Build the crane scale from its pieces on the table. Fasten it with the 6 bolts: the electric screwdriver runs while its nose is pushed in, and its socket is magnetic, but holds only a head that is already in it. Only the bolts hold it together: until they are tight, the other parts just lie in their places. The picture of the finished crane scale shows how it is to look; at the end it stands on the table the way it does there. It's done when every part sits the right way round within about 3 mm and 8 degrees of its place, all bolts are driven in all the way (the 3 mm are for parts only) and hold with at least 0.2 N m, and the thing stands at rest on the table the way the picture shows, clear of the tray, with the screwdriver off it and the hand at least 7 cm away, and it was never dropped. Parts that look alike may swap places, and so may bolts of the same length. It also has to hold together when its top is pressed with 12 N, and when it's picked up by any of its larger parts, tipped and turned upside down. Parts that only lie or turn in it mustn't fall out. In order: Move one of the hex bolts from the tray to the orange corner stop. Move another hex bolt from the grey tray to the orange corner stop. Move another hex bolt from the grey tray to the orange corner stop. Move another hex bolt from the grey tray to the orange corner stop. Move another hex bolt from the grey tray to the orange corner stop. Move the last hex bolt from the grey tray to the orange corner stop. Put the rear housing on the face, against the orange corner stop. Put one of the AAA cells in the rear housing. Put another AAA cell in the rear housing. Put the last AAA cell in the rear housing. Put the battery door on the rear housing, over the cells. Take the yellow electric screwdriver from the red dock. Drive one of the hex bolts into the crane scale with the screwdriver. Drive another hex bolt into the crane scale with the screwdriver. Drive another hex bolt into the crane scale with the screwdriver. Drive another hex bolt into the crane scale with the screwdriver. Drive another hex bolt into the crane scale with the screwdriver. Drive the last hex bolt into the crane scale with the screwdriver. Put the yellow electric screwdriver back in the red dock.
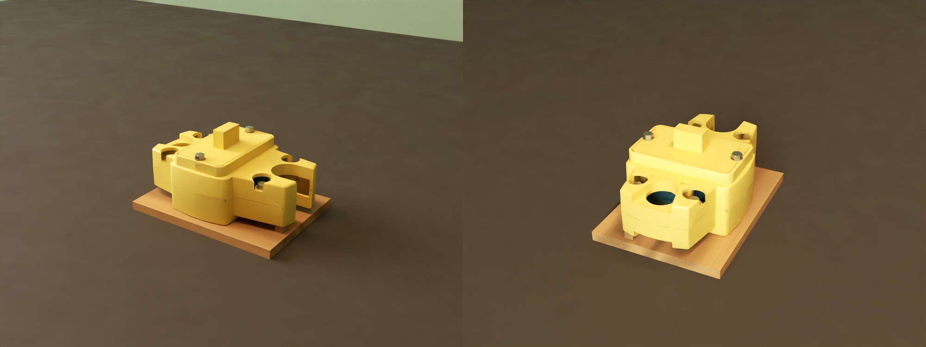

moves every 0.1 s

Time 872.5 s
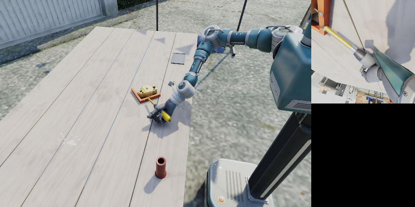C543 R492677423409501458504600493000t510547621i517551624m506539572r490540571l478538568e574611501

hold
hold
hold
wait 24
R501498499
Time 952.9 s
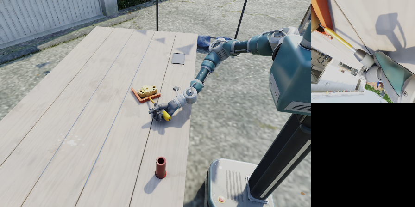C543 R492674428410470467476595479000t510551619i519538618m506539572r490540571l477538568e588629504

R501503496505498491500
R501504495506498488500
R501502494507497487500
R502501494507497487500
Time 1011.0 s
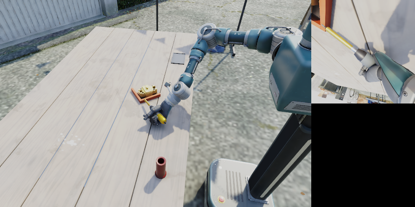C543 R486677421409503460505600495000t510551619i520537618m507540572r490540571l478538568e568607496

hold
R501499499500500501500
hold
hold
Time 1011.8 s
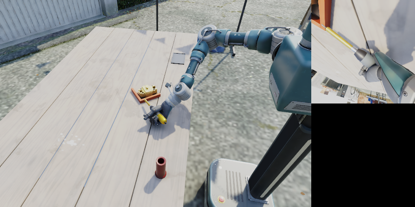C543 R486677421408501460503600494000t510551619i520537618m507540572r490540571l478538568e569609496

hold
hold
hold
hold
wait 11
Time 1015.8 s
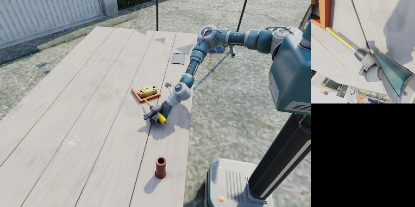C543 R486677421408501460503600495000t510551619i520537618m507540572r490540571l478538568e569609496

hold
hold
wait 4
R500498499
R500495499
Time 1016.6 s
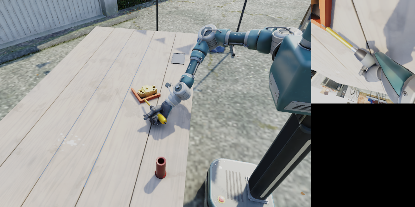C543 R486676421408501460503600495000t510551619i520537618m507540572r490540571l478538568e569609496

R499488501499501500500
R498479504496503500500
R495471508492505500500
R492466510488507500500
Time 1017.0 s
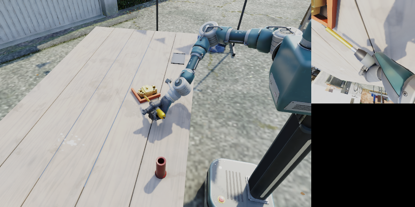C543 R484668423407497464502599486000t510551619i520537618m507540572r490540571l478538568e570606499

R490464514485509500500
R490464517483510500500
R490466519483510500500
R489469520483510501500
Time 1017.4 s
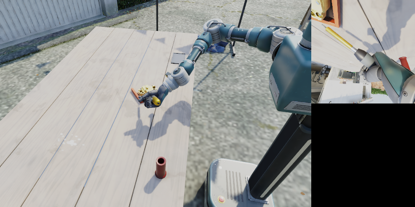C543 R480654431403490479499593464000t510551619i520537618m507540572r490540571l478538568e576605505

R489471520483510501500
R490473522483510501500
R491474524484510500500
R491475526484510500500
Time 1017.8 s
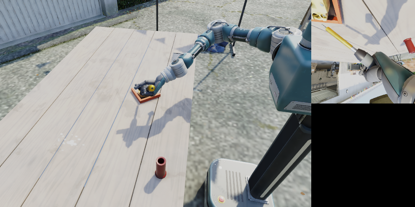C543 R475643441401486496491582444000t510551619i520537618m507540572r490540571l478538568e582607509

R492476527483510501500
R493478528483510501500
R494480529483510501500
R493482529483510501500
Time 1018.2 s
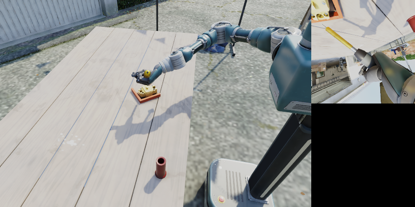C543 R472635454402486513481566427000t510551619i520537618m507540572r490540571l478538568e587609512

R493485531483510500500
R494488532484510500500
R496490534484510501500
R498493534483510501500
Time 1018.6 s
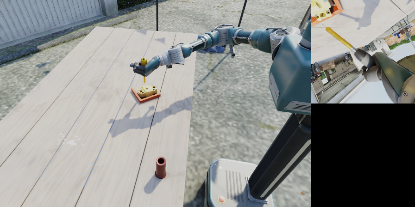C543 R470631468405490529469547417000t510551619i520537618m507540572r490540571l478538568e592613514

R499495534483510501500
R500497535483510500500
R500500535483510500500
R501502534483510501500
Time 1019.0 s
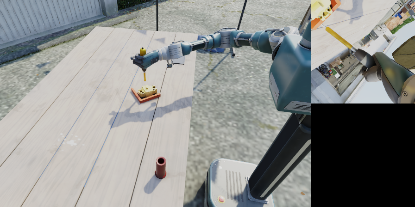C543 R470631484410498544457526414000t510551619i520537618m507540572r490540571l478538568e598619514

R501507531484510501500
R501509526487508500500
R501511519491506500500
R501512511494504500500
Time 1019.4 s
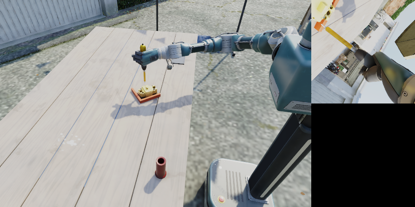C543 R470635494415505552448512415000t510551619i520537618m507540572r490540571l478538568e601625513

R502512504
R502508501
R502504499
hold
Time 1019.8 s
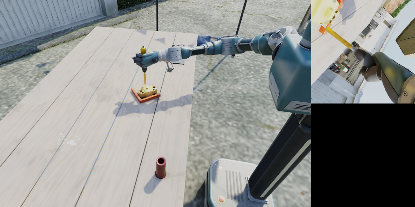C543 R470639495415506553448510415000t510551619i520537618m507540572r490540571l478538568e602629512

R501499498
R501499499
hold
hold
R501499498499500499500
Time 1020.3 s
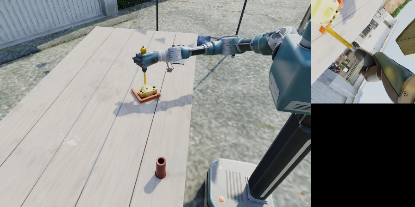C543 R470639495416506553448510415000t510551619i520537618m507540572r490540571l478538568e602629512

hold
hold
R501498499
hold
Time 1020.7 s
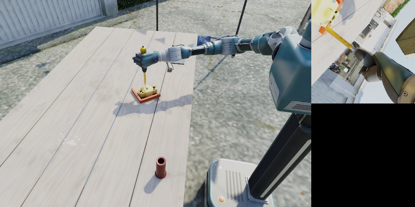C543 R470639495416507553448510415000t510551619i520537618m507540572r490540571l478538568e602629512

hold
hold
hold
hold
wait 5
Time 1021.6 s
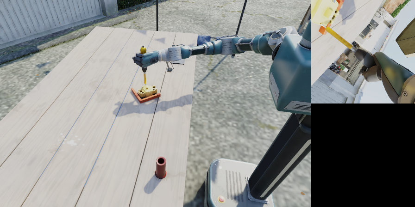C543 R470639495416507553448510415000t510551619i520537618m507540572r490540571l478538568e602629512

hold
hold
hold
hold
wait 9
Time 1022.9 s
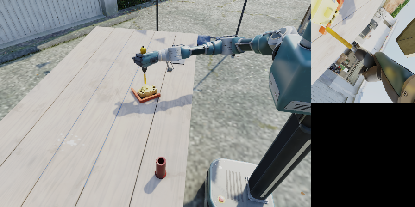C543 R470639495416507553448510415000t510551619i520537618m507540572r490540571l478538568e602629512

hold
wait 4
R501498499
R501499500
hold
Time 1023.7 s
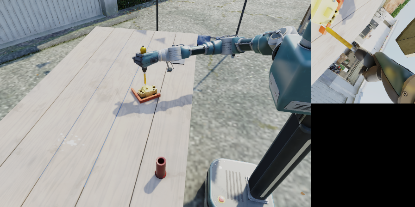C543 R470639495416506553448510415000t510551619i520537618m507540572r490540571l478538568e602628512

R500500499
R500500498
R501501498
R502501498
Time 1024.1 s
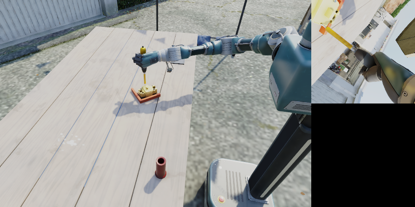C543 R470639495416507553448510415000t510551619i520537618m507540572r490540571l478538568e602629511

R501501499
hold
R501500499
R501500499500500500500
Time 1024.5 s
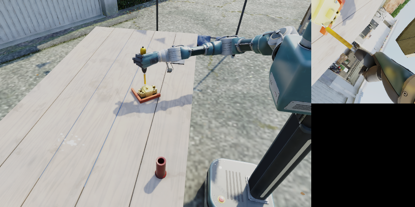C543 R470640495416507553448510415000t510551619i520537618m507540572r490540571l478538568e602629511

hold
hold
hold
hold
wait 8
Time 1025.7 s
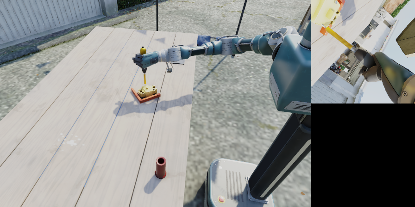C543 R470640495416507553448510415000t510551619i520537618m507540572r490540571l478538568e602629511

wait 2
R501498498
R501496499
hold
R500496499
R500498498
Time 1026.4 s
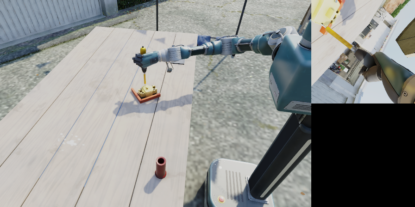C543 R470639496416506553448510415000t510551619i520537618m507540572r490540571l478538568e602629511

hold
R501500498
R501500498
R501501498
R501501499
